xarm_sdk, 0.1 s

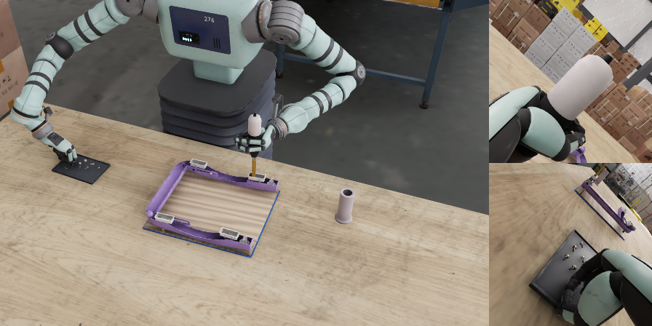R 431 -312 1, -4 0 -100, 8 100 0, 0, tips 15 34 90, 16 45 91, 5 37 55. L 351 221 185, 50 -86 1, -86 -50 4, 0, tips 13 -31 102, 17 -37 103, 4 -35 101. Base. Camera 1477 688 1132, -71 -28 -64, -37 93 1
right.set_servo_cartesian([430.7, -312.5, 1.1, -179.9, -2.6, 175.5])
right.set_gripper_position(0)
right.move_thumb(14.6, 33.6, 89.9)
right.move_index(15.8, 44.5, 91.3)
right.move_middle(5.4, 36.7, 55.4)
left.set_servo_cartesian([350.7, 220.6, 184.9, 80.7, -87.7, 39.5])
left.set_gripper_position(0)
left.move_thumb(13.2, -30.9, 102.0)
left.move_index(17.4, -36.8, 103.2)
left.move_middle(3.6, -35.4, 100.8)
base.move(0.0, 0.0, 0.0)

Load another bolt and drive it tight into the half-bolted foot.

right.set_servo_cartesian([430.2, -312.3, 6.5, -179.9, -2.5, 175.5])
right.move_thumb(14.8, 35.7, 89.0)
right.move_index(16.2, 42.2, 90.1)
right.move_middle(5.6, 36.6, 55.9)
left.set_servo_cartesian([350.4, 220.8, 184.5, 76.5, -87.6, 43.7])
left.move_thumb(18.7, -48.7, 95.9)
left.move_index(14.3, -14.4, 89.0)
left.move_middle(3.7, -35.2, 100.9)
